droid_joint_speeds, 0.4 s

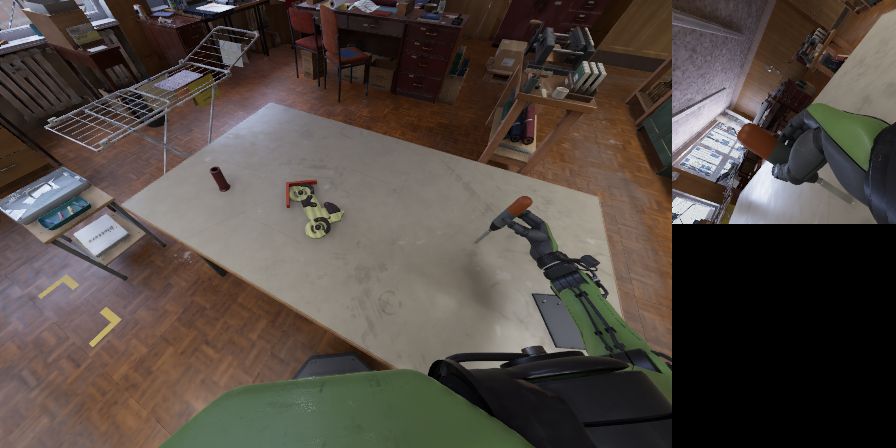R joints -5 54 51 47 150, 486 -553 926, 73 68 6, 69 -72 -9, 28, tips 15 25 124, 23 68 125, 6 68 125, -10 43 56. Torso joints 702. Base. Head -5 54. Camera 123 -7 1448, 59 -5 -81, -9 -100 0

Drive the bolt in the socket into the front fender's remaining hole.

[0.00, -0.02, 0.00, -0.02, -0.04, 0.86, -0.008, -0.054, 0.020, 0.003, 0.026, 0.008, 0.001, 0.023, 0.010, 0.000, 0.000, 0.000, 0.000, 0.000, 0.000, 0.000, 0.00, 0.00]
